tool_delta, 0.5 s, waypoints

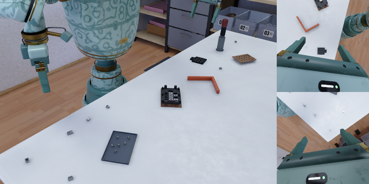R -283 404 681, 0 100 0, 31 0 -95, 110. L 318 406 1272, -28 91 -32, -75 0 66, 110. Base. Camera 1446, 0 55 83, 100 0 0

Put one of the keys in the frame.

R500500500500500500500 L500500500 B500437500
